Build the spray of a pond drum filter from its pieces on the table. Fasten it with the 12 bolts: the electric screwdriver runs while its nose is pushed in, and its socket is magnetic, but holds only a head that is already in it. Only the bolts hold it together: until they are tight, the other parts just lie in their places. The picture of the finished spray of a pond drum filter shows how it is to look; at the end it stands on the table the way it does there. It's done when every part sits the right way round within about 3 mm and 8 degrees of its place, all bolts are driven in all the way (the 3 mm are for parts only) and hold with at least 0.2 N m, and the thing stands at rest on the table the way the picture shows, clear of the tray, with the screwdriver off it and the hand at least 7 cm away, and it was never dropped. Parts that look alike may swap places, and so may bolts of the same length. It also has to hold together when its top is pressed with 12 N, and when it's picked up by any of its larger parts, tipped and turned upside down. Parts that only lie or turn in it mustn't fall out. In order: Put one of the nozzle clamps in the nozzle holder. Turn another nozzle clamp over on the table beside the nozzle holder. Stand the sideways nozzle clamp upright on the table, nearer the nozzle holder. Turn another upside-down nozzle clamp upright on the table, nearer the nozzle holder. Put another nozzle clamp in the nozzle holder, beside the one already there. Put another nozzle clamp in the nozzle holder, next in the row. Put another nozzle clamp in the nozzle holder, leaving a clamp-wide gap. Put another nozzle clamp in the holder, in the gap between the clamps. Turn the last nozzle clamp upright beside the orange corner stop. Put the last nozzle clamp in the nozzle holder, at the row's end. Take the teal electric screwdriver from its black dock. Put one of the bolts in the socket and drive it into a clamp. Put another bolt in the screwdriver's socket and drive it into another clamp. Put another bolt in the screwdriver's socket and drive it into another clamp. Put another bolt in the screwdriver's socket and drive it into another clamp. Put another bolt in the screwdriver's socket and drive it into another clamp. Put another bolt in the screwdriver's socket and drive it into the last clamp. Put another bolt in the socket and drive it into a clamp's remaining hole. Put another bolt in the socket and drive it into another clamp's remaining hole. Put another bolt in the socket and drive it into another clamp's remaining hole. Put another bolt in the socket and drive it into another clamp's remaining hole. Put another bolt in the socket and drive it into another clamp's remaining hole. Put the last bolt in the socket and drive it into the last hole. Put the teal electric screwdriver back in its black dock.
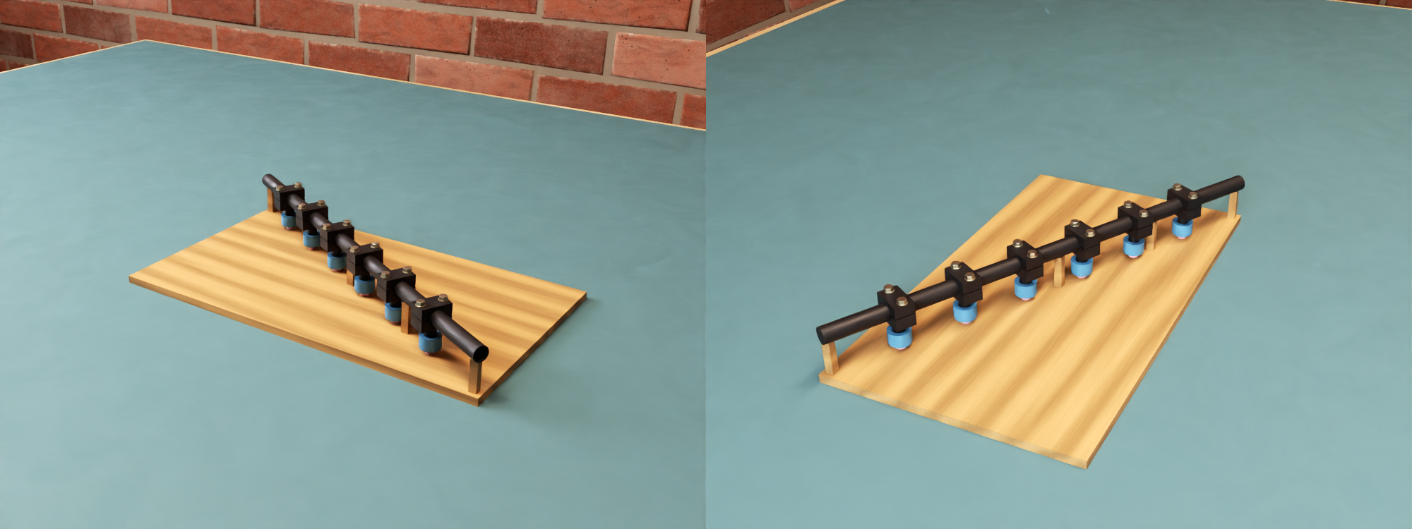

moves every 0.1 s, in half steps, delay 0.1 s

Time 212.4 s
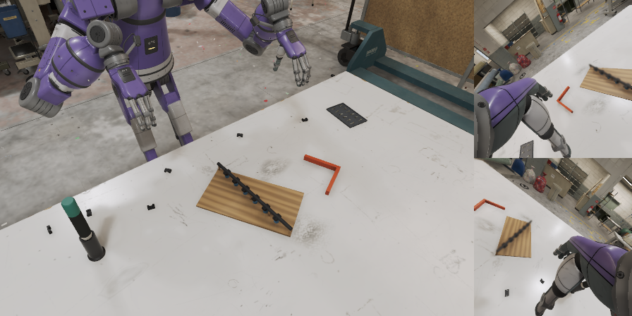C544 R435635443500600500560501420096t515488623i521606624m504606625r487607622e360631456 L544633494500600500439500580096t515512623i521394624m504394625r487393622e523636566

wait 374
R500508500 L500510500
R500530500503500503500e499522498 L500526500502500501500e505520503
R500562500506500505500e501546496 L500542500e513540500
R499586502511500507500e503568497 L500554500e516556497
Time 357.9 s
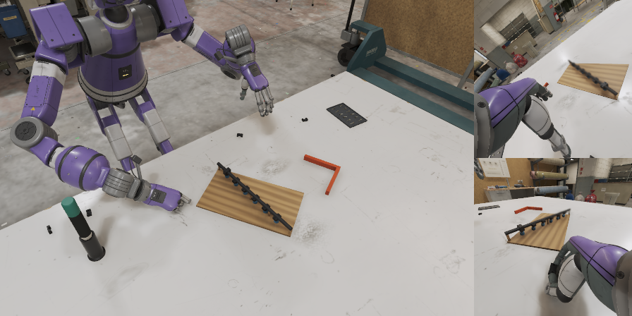C544 R456705422522583551592500461007t518532606i518562607m506545563r490543556e356650435 L516658487500600500439500580096t515512623i521394624m504394625r487393622e500660561

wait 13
Ri501495498
hold
hold
hold
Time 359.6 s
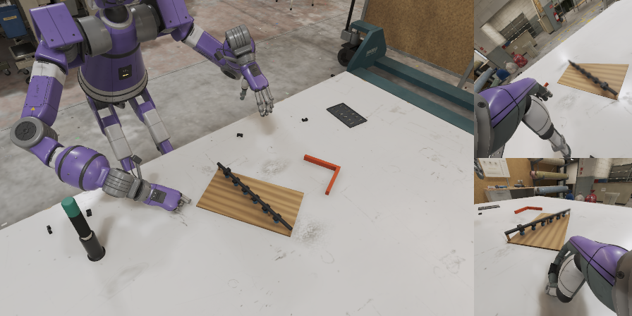C544 R456705422522583551592500461007t518532606i518562607m506545563r490543556e356650434 L516658487500600500439500580096t515512623i521394624m504394625r487393622e500660561

hold
hold
hold
hold
hold
R500502500
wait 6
Re502514508
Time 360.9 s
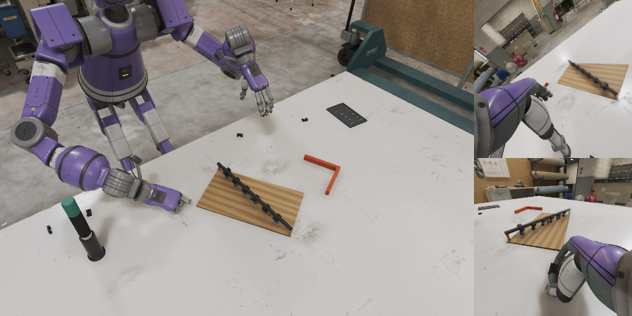C544 R456705422522583551592500461007t518532606i518562607m506545563r490543556e356650435 L516658487500600500439500580096t515512623i521394624m504394625r487393622e500660561

Rt500503499i500497499
Rt500501500i500499500
Rt500499500i500501500
Rt500498500i500502500
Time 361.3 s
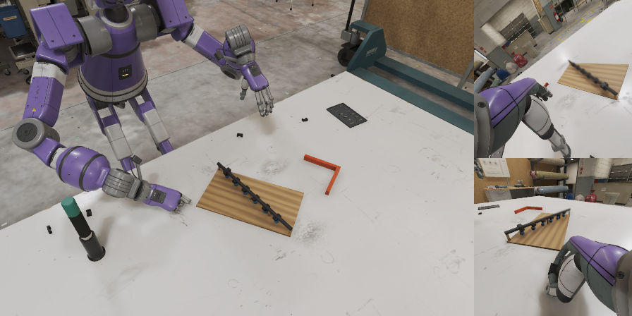C544 R456705422522583551592500461008t518531607i518563608m506545563r490543556e356652436 L516658487500600500439500580096t515512623i521394624m504394625r487393622e500660561

Rt500497500
Rt500497500i500503500
Rt499494500i499507500m500499504r500499503
Ri499507500m500499506r500497506
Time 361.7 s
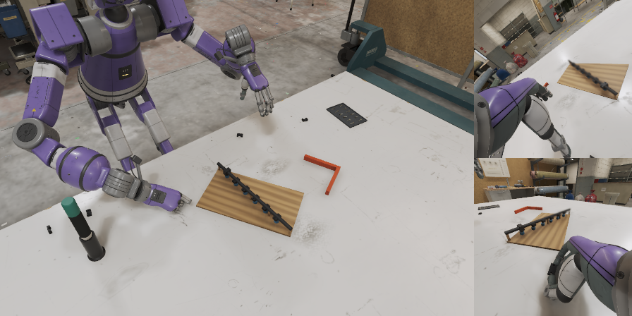C544 R456705422522583551592500461013t518528606i518566607m506545563r490543556e356652436 L516658487500600500439500580096t515512623i521394624m504394625r487393622e500660561

Ri499506500m500500506r500497507
Ri500502500m500500506r500499506
Ri500499500m500500505r500500504
Ri500498500m500499504
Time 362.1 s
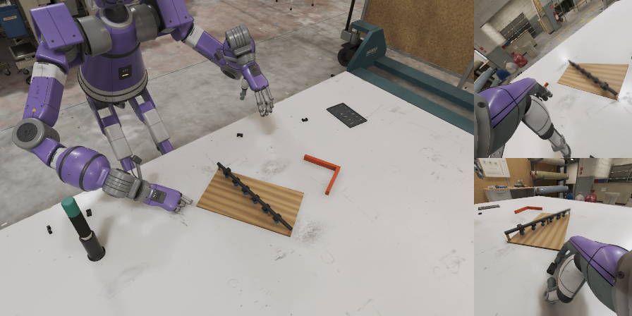C544 R456705422522583551592500461020t517523606i517573608m506544571r490540564e356652436 L516658487500600500439500580096t515512623i521394624m504394625r487393622e500660561

Rr500500502
Ri500499500
Rm500500501
hold
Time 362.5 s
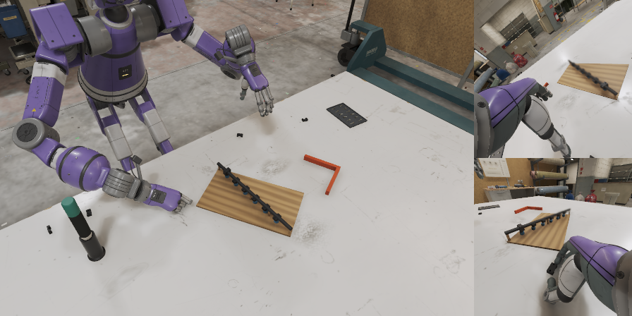C544 R456705422522583551592500461019t517523606i517571608m506543574r490540566e356652436 L516658487500600500439500580096t515512623i521394624m504394625r487393622e500660561

hold
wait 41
R500498500
R500490500
R500478500
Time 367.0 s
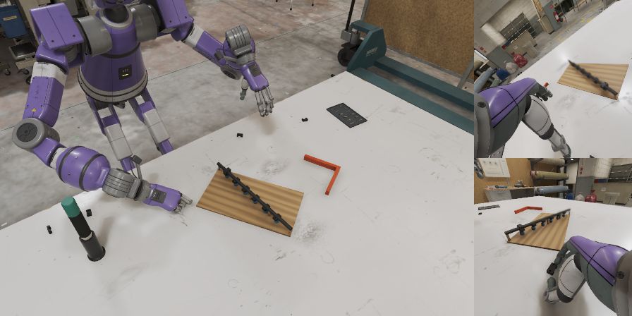C544 R456705422522583551592500461019t517523606i517571607m506543574r490540566e356652436 L516658487500600500439500580096t515512623i521394624m504394625r487393622e500660561

R500460500
R500444500
R502436499
R500442500
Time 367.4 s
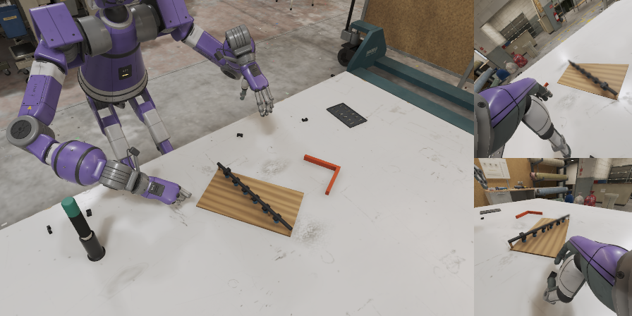C544 R456696422522583551592500461019t517523606i517571607m506543574r490540566e354649434 L516658487500600500439500580096t515512623i521394624m504394625r487393622e500660561

R499454498
R500472500
R502486499
hold
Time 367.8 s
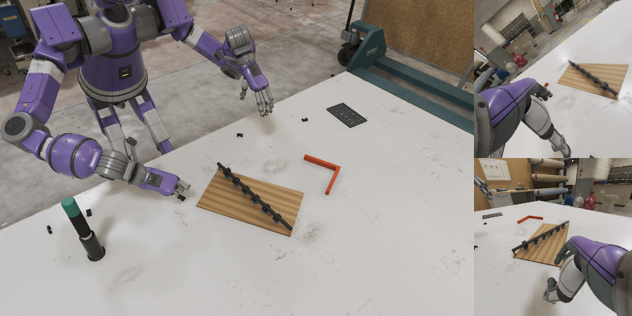C544 R456687422522583551592500461019t517523606i517571607m506543574r490540566e353645432 L516658487500600500439500580096t515512623i521394624m504394625r487393622e500660561

R500500500
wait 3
R498502501
R495504497
R488504495502502499500
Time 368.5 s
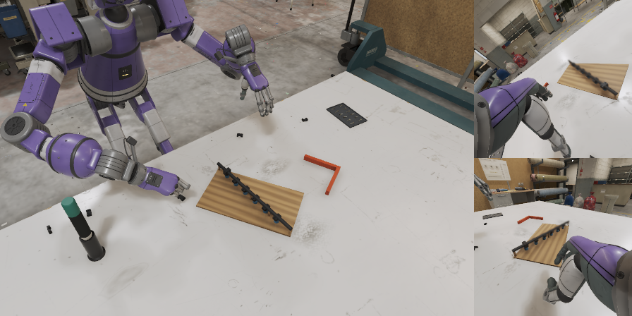C544 R456687422522583551592500461019t517523606i517571607m506543574r490540566e353645432 L516658487500600500439500580096t515512623i521394624m504394625r487393622e500660561

R481508493501506498500e480514508
R472510492501508498500e472526517
R463512488501510498500e467530521
R452516481502512499500e460528525
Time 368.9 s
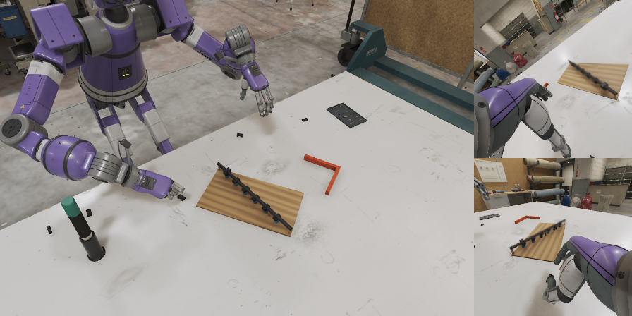C544 R451689421525582551590499457019t517523606i517571607m506543574r490540566e349648434 L516658487500600500439500580096t515512623i521394624m504394625r487393622e500660561

R442520476500514500500e452530529
R432520471498518501500e447528533
R419520466497520503500e441524539
R405520462494520506500e436520543
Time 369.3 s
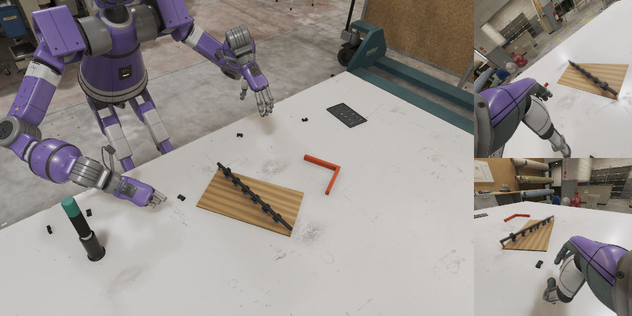C544 R438693415531583547584499446019t517523606i517571607m506543574r490540566e339654440 L516658487500600500439500580096t515512623i521394624m504394625r487393622e500661561

R396520461490522509500e434514543
R390516461489522512500e434506543
R380510457488522516500e434498545
R374506459485522519500e436492543
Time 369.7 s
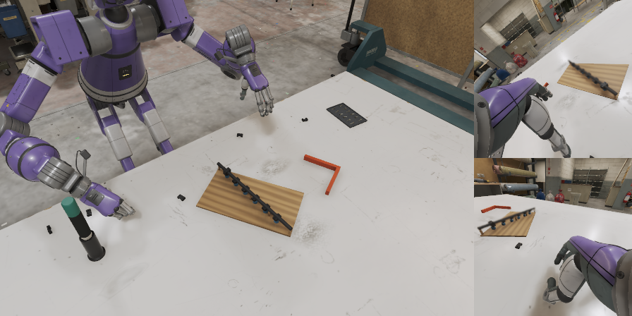C544 R416697406532588536575500434019t517523606i517571607m506543574r490540566e325657449 L516658487500600500439500580096t515512623i521394624m504394625r487393622e500660561

R376498463483520520500e438484542
R381490465482518522500e443478538
R388482468482516522500e449472532
R398478473484514522500e454472527
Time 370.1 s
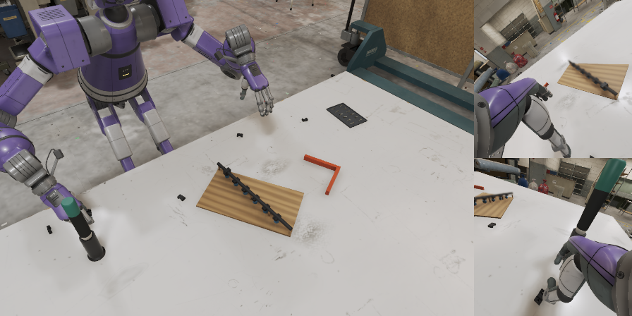C544 R390696398522595521564501423019t517523606i517571607m506543574r490540566e312654459 L516658487500600500439500580096t515512623i521394624m504394625r487393622e500660561

R407474476484512524500
R423472480484510522500
R436470482485508519500
R446474487488506516500e479474513
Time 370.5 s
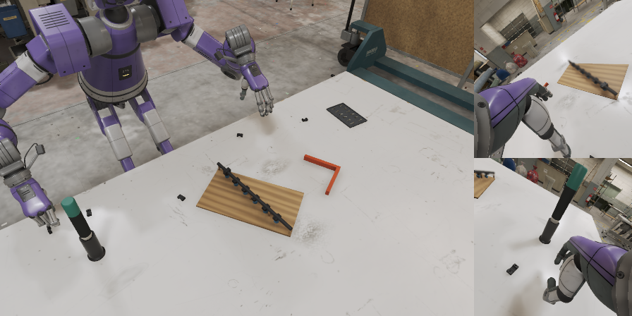C544 R370690393509599507557501418019t517523606i517571607m506543574r490540566e303648464 L516658487500600500439500580096t515512623i521394624m504394625r487393622e500661561

R461478489491504513500
R472482492493502511500
R484490496e492490502
R493496498499500502500
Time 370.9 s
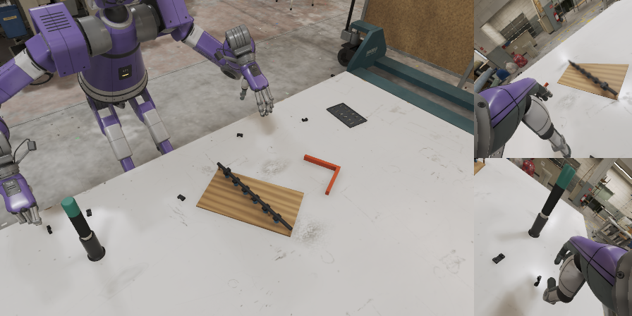C544 R362686390500600501555500417019t517523606i517571607m506543574r490540566e300644466 L516658487500600500439500580096t515512623i521394624m504394625r487393622e500660561

hold
hold
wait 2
R501502502
R501512502
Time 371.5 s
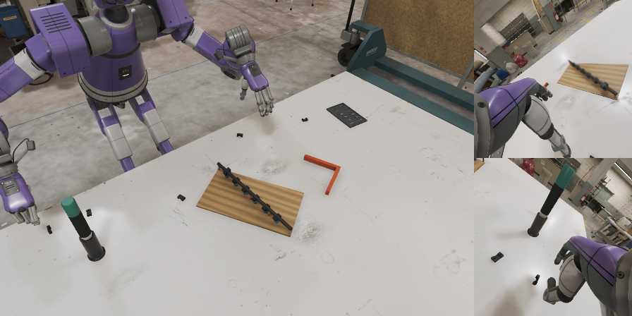C544 R362685390500600500555501417019t517523606i517571607m506543574r490540566e299643466 L516658487500600500439500580096t515512623i521394624m504394625r487393622e500660561

R500526500
R500542500
R500552500
R498548501
